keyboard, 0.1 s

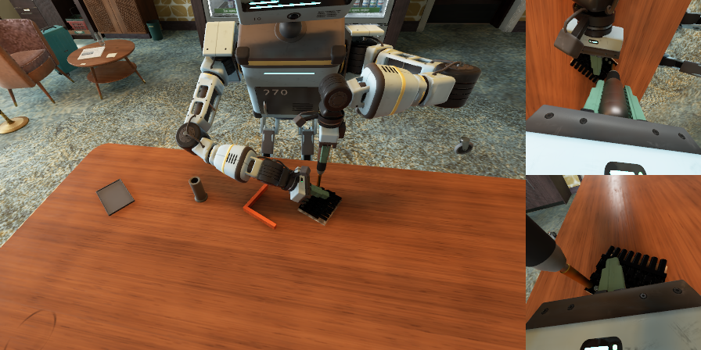R 173 675 505, 87 49 -7, -8 0 -100, 0. L 160 533 556, 0 100 0, 15 0 99, 34. Base. Camera 717, -4 74 67, 100 5 0

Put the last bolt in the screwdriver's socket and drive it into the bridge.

L> x34
